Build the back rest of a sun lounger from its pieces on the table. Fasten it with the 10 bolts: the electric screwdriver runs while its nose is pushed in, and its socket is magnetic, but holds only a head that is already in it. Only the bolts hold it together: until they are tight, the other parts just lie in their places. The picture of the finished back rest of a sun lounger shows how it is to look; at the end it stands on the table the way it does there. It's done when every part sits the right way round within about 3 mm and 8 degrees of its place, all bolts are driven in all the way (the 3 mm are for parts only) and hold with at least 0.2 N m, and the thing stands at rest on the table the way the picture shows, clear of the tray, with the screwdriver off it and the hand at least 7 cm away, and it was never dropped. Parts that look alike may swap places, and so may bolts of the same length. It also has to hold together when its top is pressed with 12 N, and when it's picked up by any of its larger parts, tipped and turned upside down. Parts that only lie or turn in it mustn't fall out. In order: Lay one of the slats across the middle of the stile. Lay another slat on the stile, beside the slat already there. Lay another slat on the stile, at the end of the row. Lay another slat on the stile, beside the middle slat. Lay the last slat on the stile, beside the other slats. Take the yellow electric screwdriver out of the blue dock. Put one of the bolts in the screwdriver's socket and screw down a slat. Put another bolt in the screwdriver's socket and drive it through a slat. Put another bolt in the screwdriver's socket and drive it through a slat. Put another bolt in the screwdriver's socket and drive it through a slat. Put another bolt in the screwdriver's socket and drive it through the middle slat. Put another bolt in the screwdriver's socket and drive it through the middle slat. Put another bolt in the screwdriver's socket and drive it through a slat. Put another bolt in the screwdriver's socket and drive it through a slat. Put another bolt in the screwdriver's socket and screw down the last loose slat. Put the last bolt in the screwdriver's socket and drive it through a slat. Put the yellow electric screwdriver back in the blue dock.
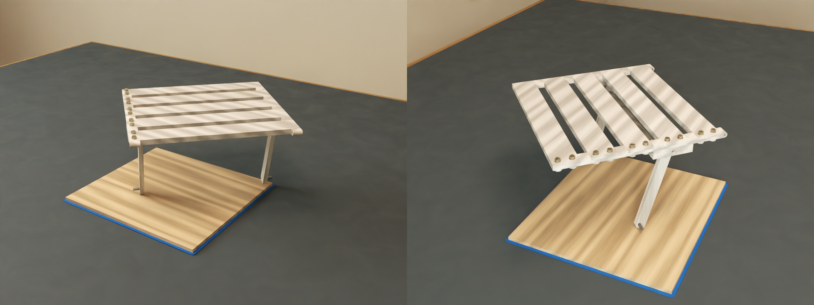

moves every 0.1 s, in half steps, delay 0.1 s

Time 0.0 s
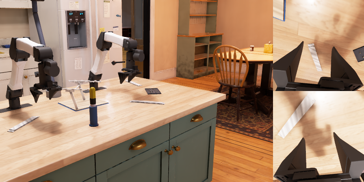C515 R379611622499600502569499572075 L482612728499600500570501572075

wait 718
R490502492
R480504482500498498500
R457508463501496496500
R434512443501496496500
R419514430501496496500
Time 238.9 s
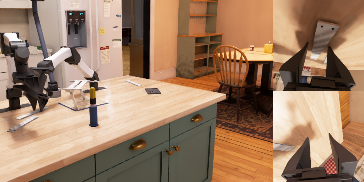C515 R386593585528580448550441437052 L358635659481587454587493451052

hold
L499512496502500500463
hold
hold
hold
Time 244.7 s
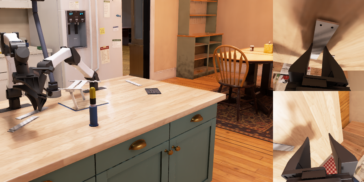C515 R386593585529580448550441437052 L358635659482587454588493452030

L535398547497484505500
L541386554495482507500
L545388564498480509500
L551398571500478508500
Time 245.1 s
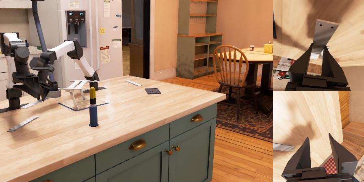C515 R386593585529580448550441437052 L364617668482586452592497461030

L556410576500478508500
L560420577499478506500
L566428575501478506500
L574438572500478508500
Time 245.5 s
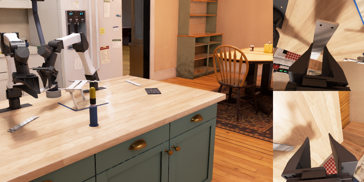C515 R386593585529580447550441437052 L371605679484585450595501470030

L582452566498478511500
L591470566498480509500
L592488561499482506500
L584502553499486506500
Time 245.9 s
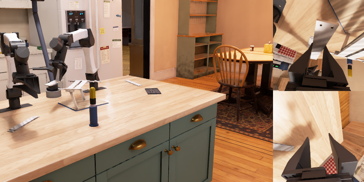C515 R386593585529580447550441437052 L385598690486584448598505482030

L566508540499490506500
L545506527499494504500
hold
hold
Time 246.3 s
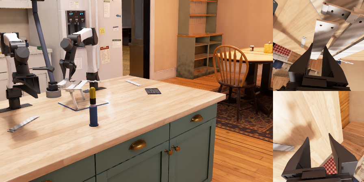C515 R386593585529580447550441437052 L396600696488585448599507488030

hold
L502496500
hold
L502494500
hold
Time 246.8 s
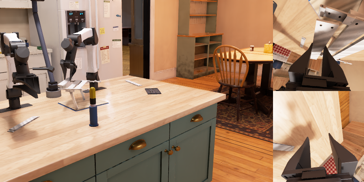C515 R386593585529580447550441437052 L396600697488585448599507488030

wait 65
L502496498
L504502499
L504510501
L505514503
L503516503498502500500
